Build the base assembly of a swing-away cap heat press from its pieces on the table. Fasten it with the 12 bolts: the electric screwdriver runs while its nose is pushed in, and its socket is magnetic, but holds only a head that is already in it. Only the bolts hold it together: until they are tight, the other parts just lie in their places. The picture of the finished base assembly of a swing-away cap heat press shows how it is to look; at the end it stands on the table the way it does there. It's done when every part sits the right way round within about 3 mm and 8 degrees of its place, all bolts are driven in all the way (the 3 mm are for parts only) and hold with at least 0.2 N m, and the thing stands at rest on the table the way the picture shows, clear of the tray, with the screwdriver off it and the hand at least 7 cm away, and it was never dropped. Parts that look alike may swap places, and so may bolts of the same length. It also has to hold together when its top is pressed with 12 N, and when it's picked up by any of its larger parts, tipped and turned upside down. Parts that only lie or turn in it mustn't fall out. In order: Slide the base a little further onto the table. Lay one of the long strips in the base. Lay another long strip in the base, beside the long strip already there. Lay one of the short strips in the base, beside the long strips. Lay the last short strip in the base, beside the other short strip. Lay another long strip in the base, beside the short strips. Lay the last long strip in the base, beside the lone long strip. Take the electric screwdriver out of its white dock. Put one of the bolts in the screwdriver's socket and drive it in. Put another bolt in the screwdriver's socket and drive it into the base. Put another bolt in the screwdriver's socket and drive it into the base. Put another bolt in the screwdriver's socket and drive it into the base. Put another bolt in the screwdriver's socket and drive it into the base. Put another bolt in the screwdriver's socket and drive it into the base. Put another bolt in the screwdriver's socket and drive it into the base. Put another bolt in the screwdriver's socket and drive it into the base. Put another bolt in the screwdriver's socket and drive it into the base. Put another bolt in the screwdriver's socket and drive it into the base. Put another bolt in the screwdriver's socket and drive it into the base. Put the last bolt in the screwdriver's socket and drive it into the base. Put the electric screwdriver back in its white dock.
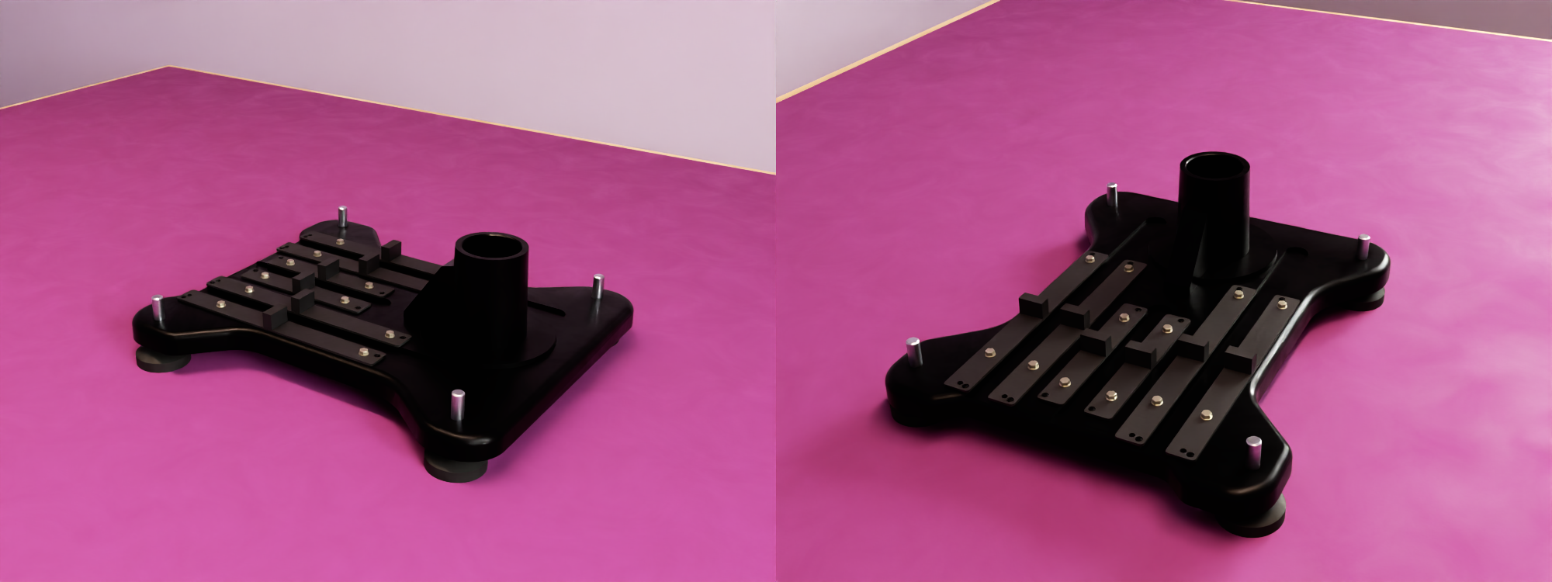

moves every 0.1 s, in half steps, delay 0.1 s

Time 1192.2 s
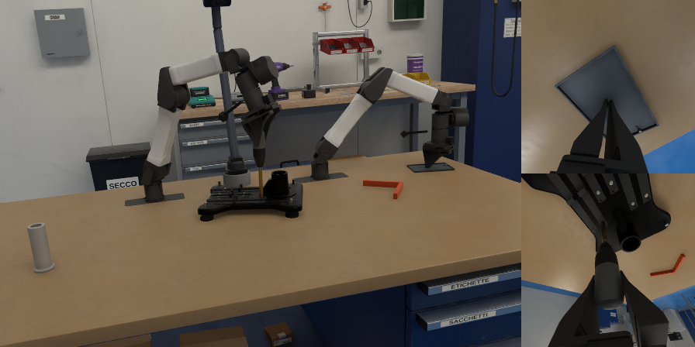C514 R493569602535592481549500587037 L649618689502600501566498575006

R500520503501502499500
R499518504503500500500
R500518503
hold
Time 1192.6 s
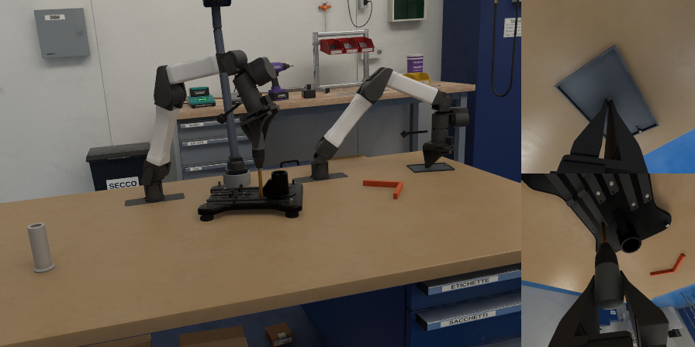C514 R492570603536591481549499587037 L649618689502600501566498575006

hold
R503516503
hold
hold
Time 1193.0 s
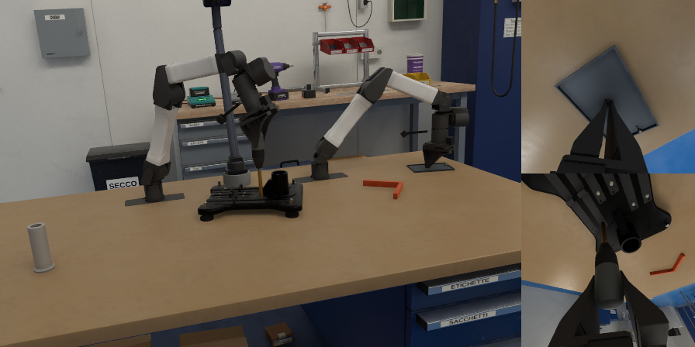C514 R492571603536591481549499587037 L649618689502600501566498575006

hold
hold
hold
hold
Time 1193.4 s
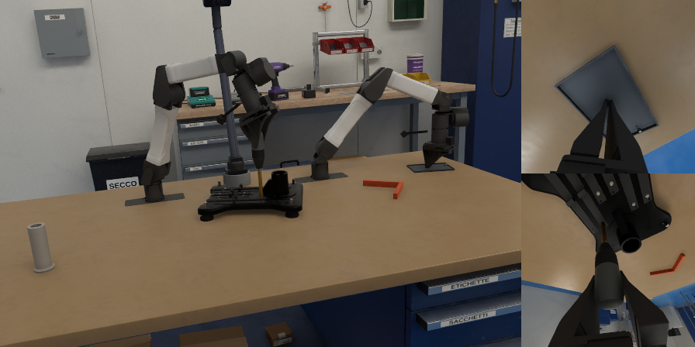C514 R492571603536591481549499587037 L649618689502600501566498575006

hold
hold
hold
hold
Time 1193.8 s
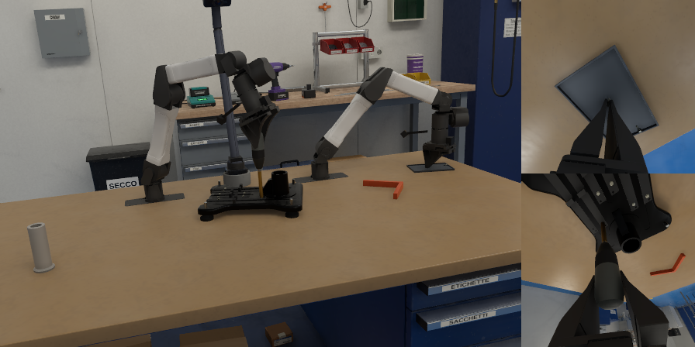C514 R492571603536591481549499587037 L649618689502600501566498575006

hold
hold
hold
hold
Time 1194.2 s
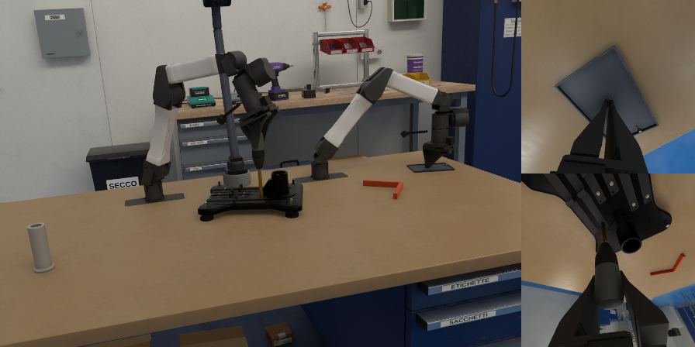C514 R492571603536591481549499587037 L649618689502600501566498575006

hold
hold
hold
hold
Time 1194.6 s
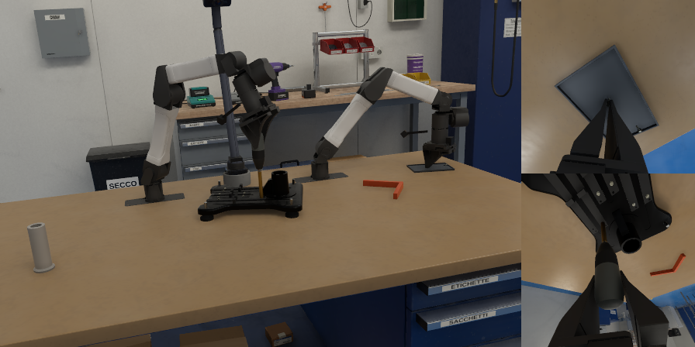C514 R493571603536591481549499587037 L649618689502600501566498575006

hold
hold
hold
hold
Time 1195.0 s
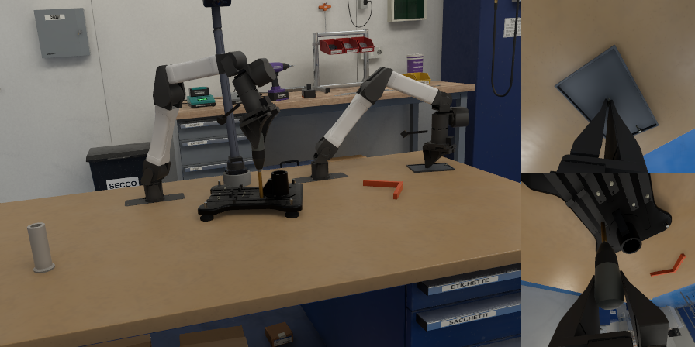C514 R493571603536591481549499587037 L649618689502600501566498575006

hold
hold
hold
hold
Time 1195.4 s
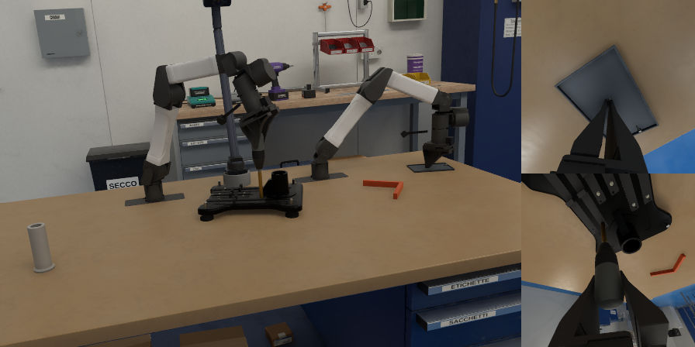C514 R493571603536591481547499588037 L649618689502600501566498575006

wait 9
R501510501503504503500
hold
hold
L503502500501502499500
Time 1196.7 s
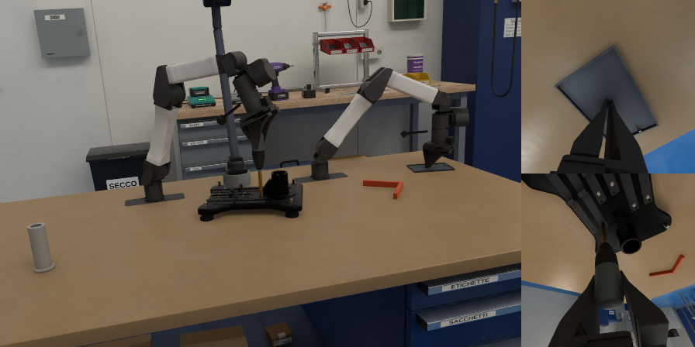C514 R493571603536591481548499588037 L649618689502600501566498575006

R497496500501506501500 L506498503501516499500
R496478496499508501500 L508492506503534497500
R502454487490520493500 L513490507503560497500
R507434476480534483500 L518490507503584497500
R509414466468552464500 L520492503503600497500
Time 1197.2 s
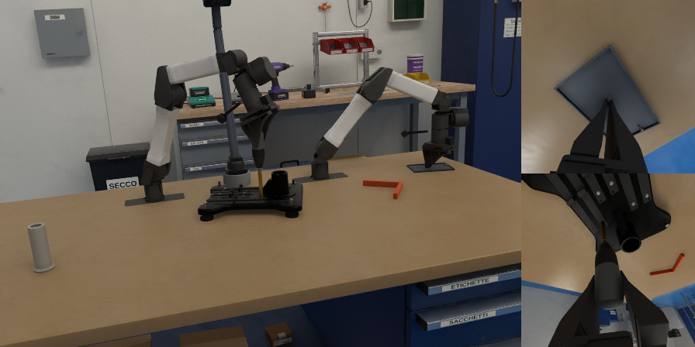C514 R493568602536591479550500586037 L650617690502600501575498566006

R507406462461566449500 L517494500503606497500
R499408465458574437500 L510496499503596497500
R495412466461576432500 L506498497500578497500
R492414469464574426500 L503502497500550497500
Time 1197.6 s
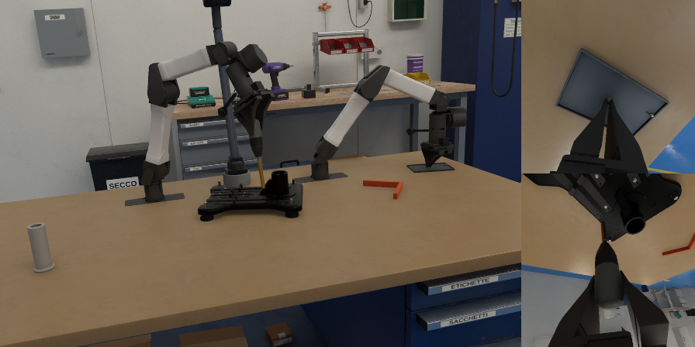C514 R490558601542580457570502572037 L650617690503600501596497529006

R487412470467570423500 L500504494499524499500
R483414474471566422500 L500504494
R478418477474562422500
R473430484478554426500
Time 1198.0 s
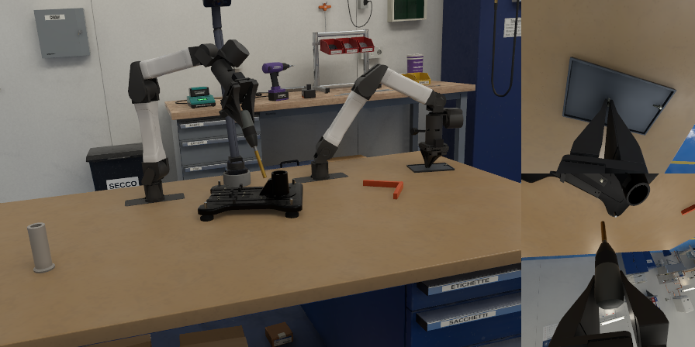C514 R483551601546560434587486548037 L649618689502600501599498515006

R470442490481544435500
R473456496
R480470500490518465500
R489480500493508479500
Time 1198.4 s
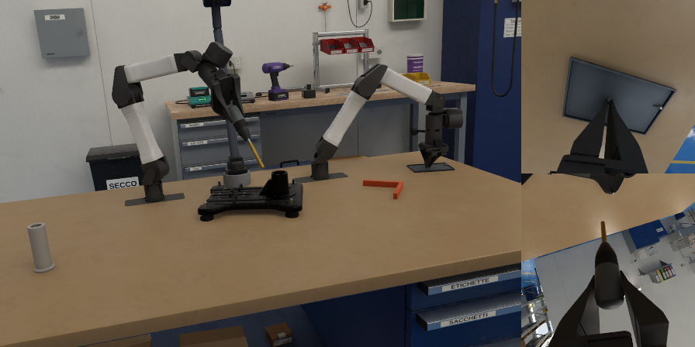C514 R477548602546547424589472536037 L649618689502600501599498515006

R494488500496500490500
R501488499
hold
hold
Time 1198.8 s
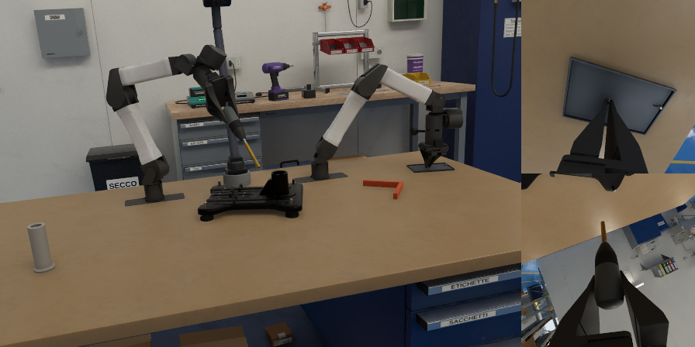C514 R475549603546547424589471536037 L649618689502600501599498515006

hold
hold
L503500497499500499514
L503500497499500499506
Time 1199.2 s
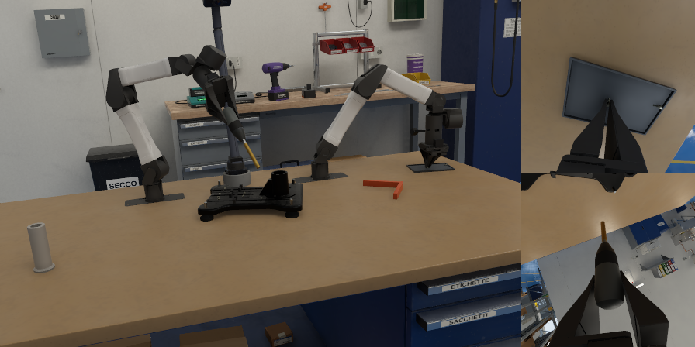C514 R475549603546547425589472536037 L649618689503600501599497515012

hold
hold
hold
hold
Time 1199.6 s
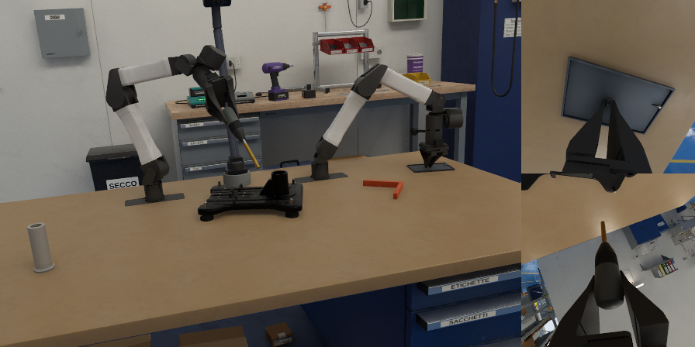C514 R475549603546547425589472536037 L649618689503600501599497515012

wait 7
L496492499500492500500
L486478503501478501500
L477470505501456501500
L472468508503436500500
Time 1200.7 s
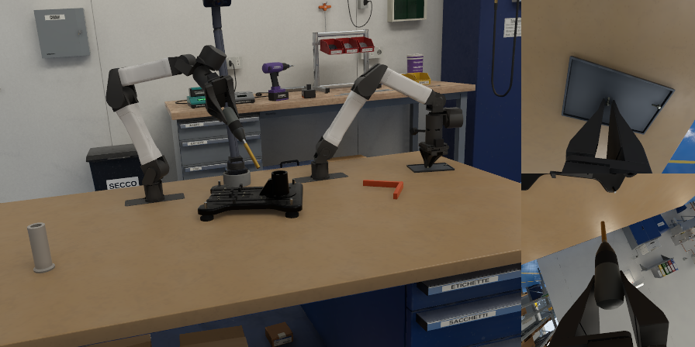C514 R475549603546547425589472536037 L649616690503600501598497520012

L467472507503420500500
L466478505503410500500
L466478505501406499500
L469480503501406499500
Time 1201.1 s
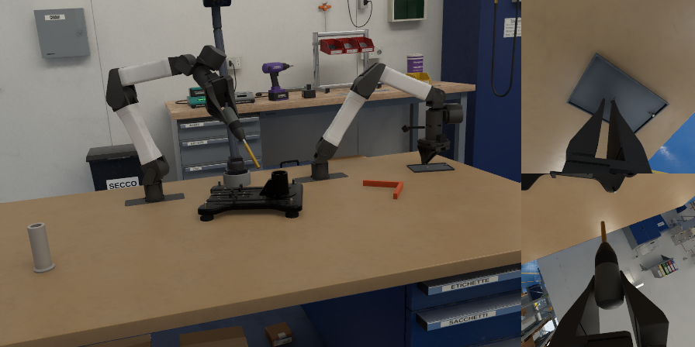C514 R475549603546547425589472536037 L645613690503600502585497553012

L470482501501406499500
L475482500503408497497
L476484498503408497500
L477482497503408497500
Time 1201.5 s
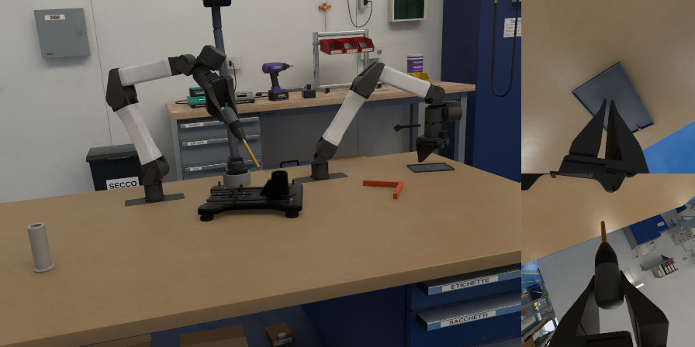C514 R475549603546547425589472536037 L642611691503600503557496582007

L482482496503408497500
L484482493501408496500
L489484491501408496500
L492486491501408496500
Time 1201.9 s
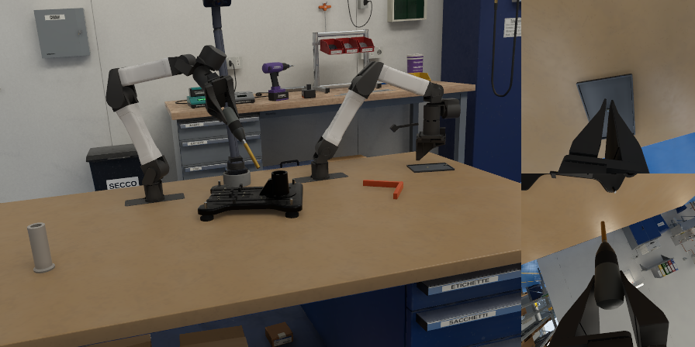C514 R475549603546547425589472536037 L640609690503600504515495599007

L497488491501408496500
L503490492503408494500
L509496492501408493500
L513502490501408493500
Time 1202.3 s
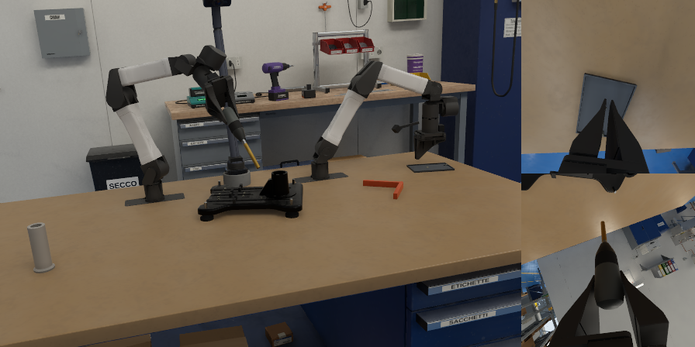C514 R475549603546547425589472536037 L640608689503600506475495597007

L516508493501408493500
L518512496501408493500
L521514499501408493500
L525514500501408493500
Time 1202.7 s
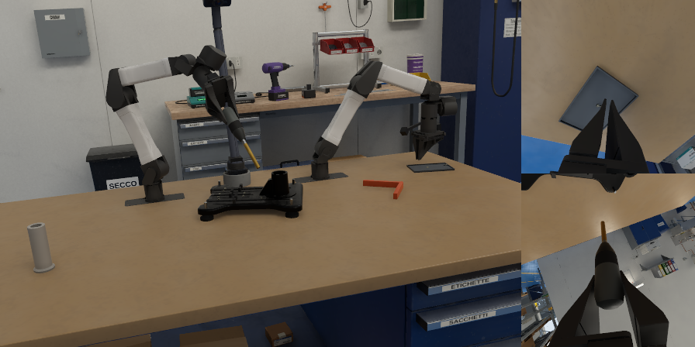C514 R475549603546547425589472536037 L642610688503600507439496579007

L528512503501408493500
L530512504501408493500
L530512507501408493500
L530512510503408492500
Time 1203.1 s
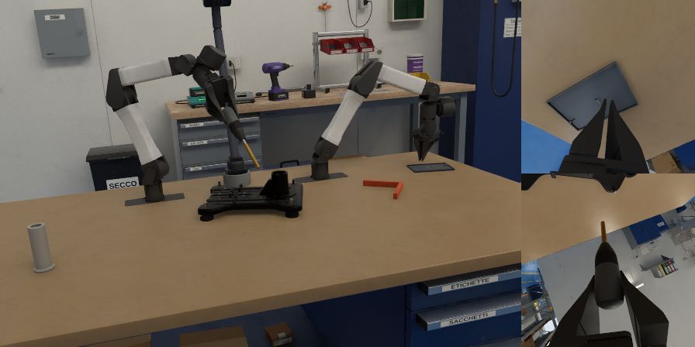C514 R475549603546547425589472536037 L645611689503600508416498554007

L530514513503410492500
L530514516503412492500
L530512519503420492500
L528510520503428492500
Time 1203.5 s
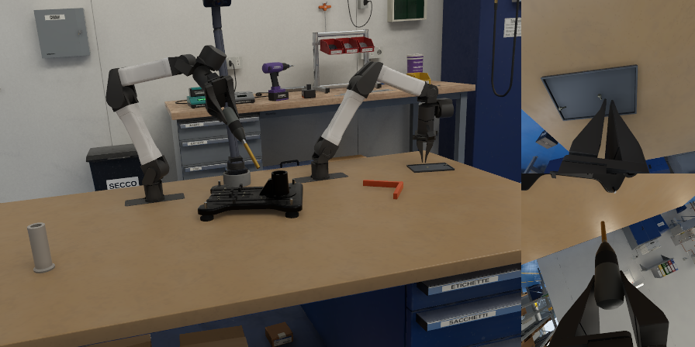C514 R475549603546547425589472536037 L648612690502600509402500518007

L525510517501442493500
L521512516503454494500
L514514511
L507516507501484499500
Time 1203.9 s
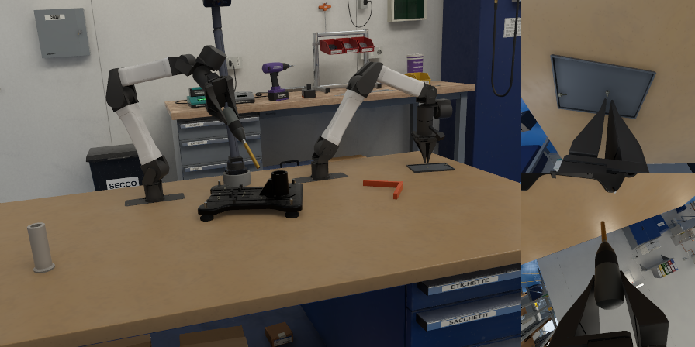C514 R475550603546547425589472536037 L650613692502599510400503495007

L503514506
hold
hold
hold
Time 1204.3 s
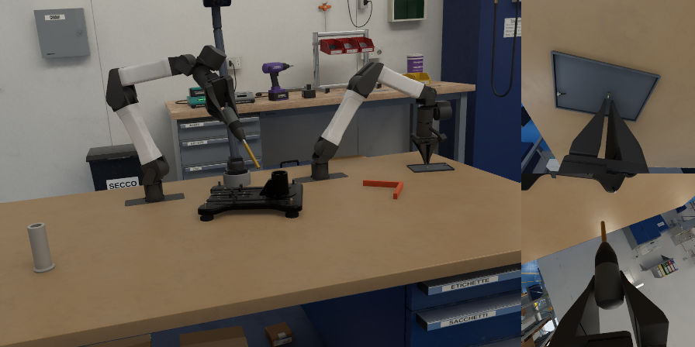C514 R475550603546547425589472536037 L650615692502599510400503492007

hold
hold
L501504504501498501500
hold
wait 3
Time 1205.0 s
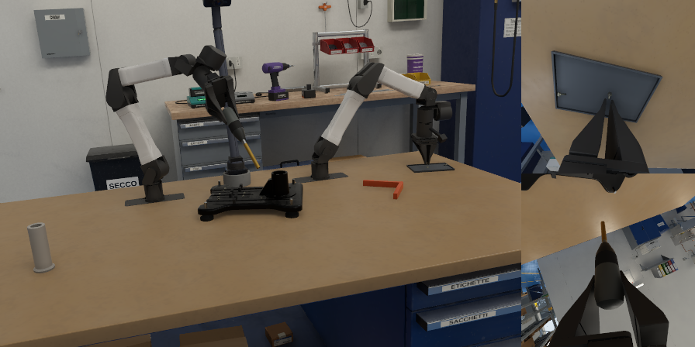C514 R475550603546547425589472536037 L651615693502599510400503492007

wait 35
L500502503500498500500
L503504503500498497500
L503506503
L504508504
L506506506
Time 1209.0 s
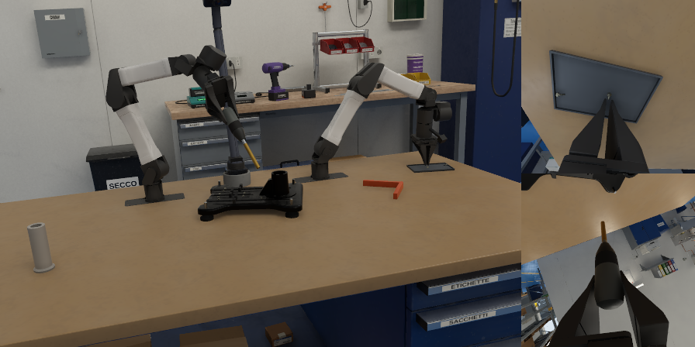C514 R475550603546547425589472536037 L650616693502599510400503492007

L506508506501498496500
L504510504
L501512501
L501508501
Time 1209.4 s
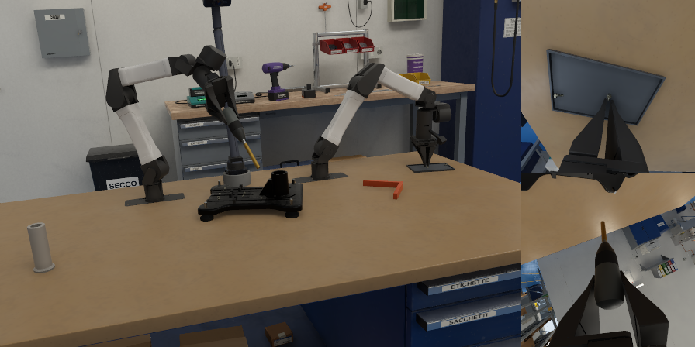C514 R475550603546547425589472536037 L650617693503599510400503492007

hold
hold
hold
L503504503500500500500
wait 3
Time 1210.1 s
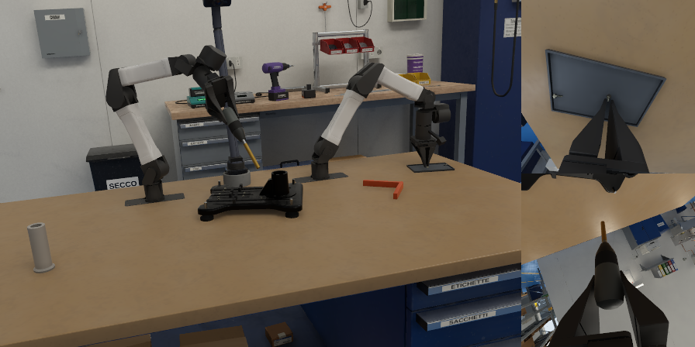C514 R475550603546547425589472536037 L650617693503599510400504492008

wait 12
L500500500
L497496500
L497494500499500501500
L499492499
L501490499500500500500
L506492497
L507498499500500497500
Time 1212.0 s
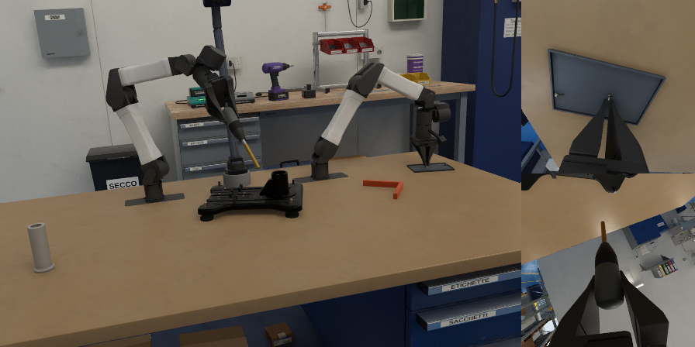C514 R475550603546547425589472536037 L651616693504599510400504492007

L507502501
L504508501
L500510500
L500510500
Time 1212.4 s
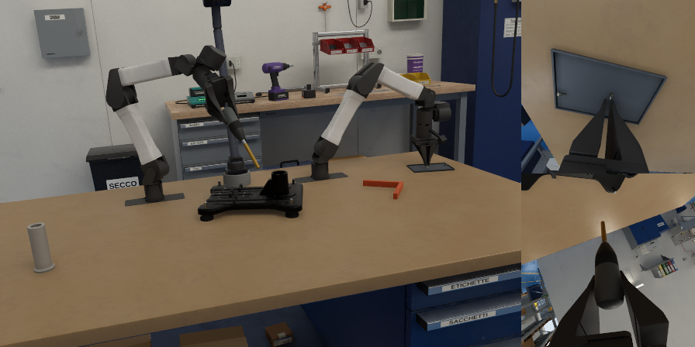C514 R475550603546547425589472536037 L651616693504599510400505492007

L500508500
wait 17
L504502499501500499493
hold
hold
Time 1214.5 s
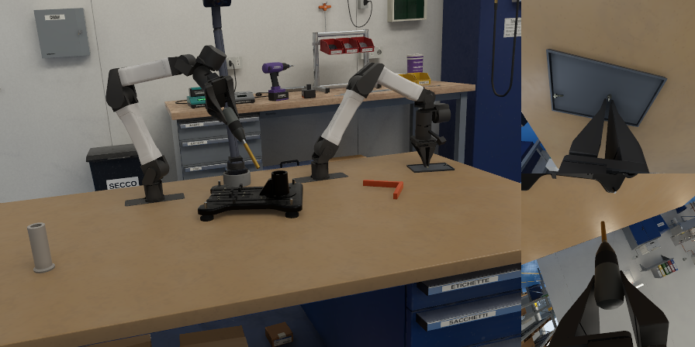C514 R475550603546547425589472536037 L650617693503599510400504492001

hold
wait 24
L500492497499500499500
L493476490496500501500
L492462469493506501500
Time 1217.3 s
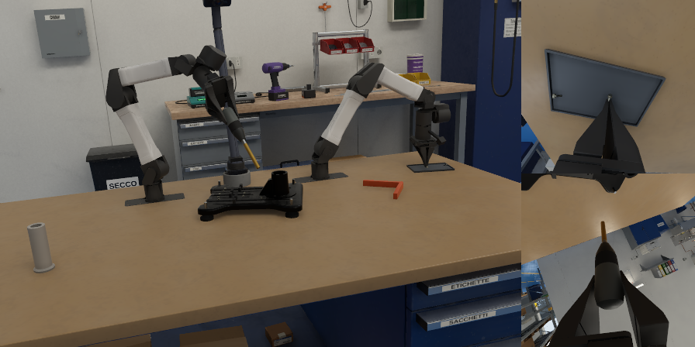C514 R475550603546547425589472536037 L650617692503599510400504492001

L496452439487514498500
L502458402483522497500
L505472374480530494500
L504480356479534493500
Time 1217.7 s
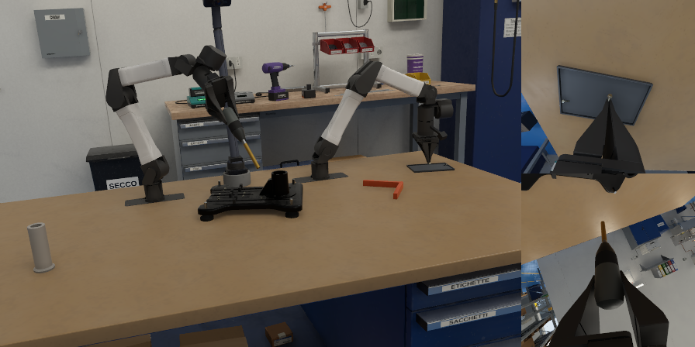C514 R475550603546547425589472536037 L651612682506600505400506500001

L500484349477536494500
L494484346479536496500
L487486347479536496500
L477488351479536496500
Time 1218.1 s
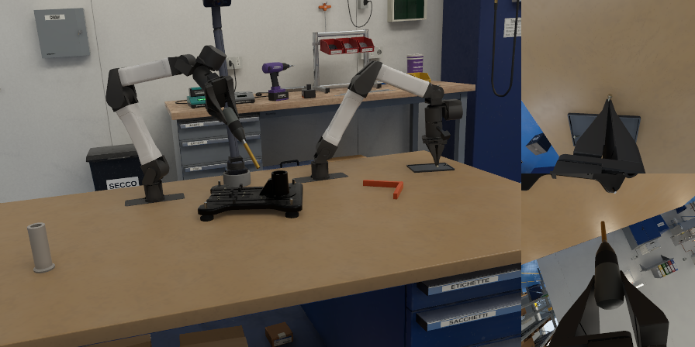C514 R475550603546547425589472536037 L650610660507600495402508518001

L469490357479536498500
L460490363479536498500
L453488364479536498500
L444488367479536498500
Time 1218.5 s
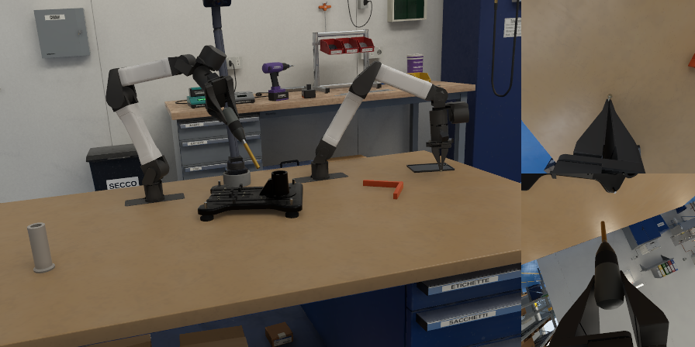C514 R475550603546547425589472536037 L644609639505599485407510535001

L439484369477536500500
L434484371477536500500
L430482375479536501500
L423482376477538503500
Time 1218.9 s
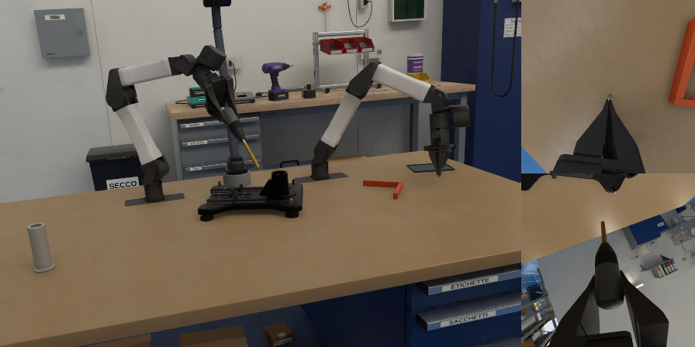C514 R475550603546547425589472536037 L633608618500597476416513552001

L416480378477538503500
L409478382479538504500
L405476386479536504500
L399474395479536507500
